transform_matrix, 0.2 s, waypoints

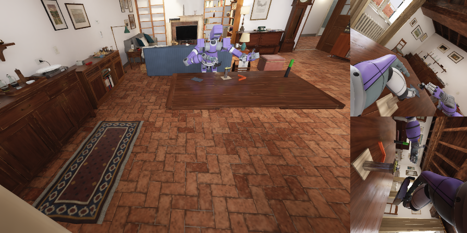R 536 -6 962, 91 17 -38, -6 95 29, 7, tips 15 33 124, 15 64 125, 7 45 63, -10 43 56. L 522 293 1019, -27 -95 -14, -96 28 -2, 24, tips 15 -20 124, 15 -74 125, 6 -44 75, -10 -40 66. Base. Camera 2536 -363 1571, -80 -9 -59, -7 100 -5
right matrix: -0.416 -0.058 0.908 0.536 0.244 0.954 0.173 -0.006 -0.876 0.294 -0.382 0.962; gripper: 0.007; thumb: 0.015 0.033 0.124; index: 0.015 0.064 0.125; middle: 0.007 0.045 0.063; ring: -0.010 0.043 0.056
left matrix: -0.052 -0.961 -0.272 0.522 -0.126 0.277 -0.953 0.293 0.991 -0.015 -0.135 1.019; gripper: 0.024; thumb: 0.015 -0.020 0.124; index: 0.015 -0.074 0.125; middle: 0.006 -0.044 0.075; ring: -0.010 -0.040 0.066
base: 0.000 0.000 0.000

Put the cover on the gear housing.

right matrix: -0.301 -0.142 0.943 0.534 0.152 0.969 0.194 0.046 -0.941 0.202 -0.271 0.975; gripper: 0.000; thumb: 0.017 0.045 0.120; index: 0.017 0.052 0.121; middle: 0.007 0.044 0.064
left matrix: -0.056 -0.961 -0.270 0.522 -0.121 0.275 -0.954 0.293 0.991 -0.021 -0.132 1.019; middle: 0.006 -0.043 0.075; ring: -0.010 -0.041 0.065
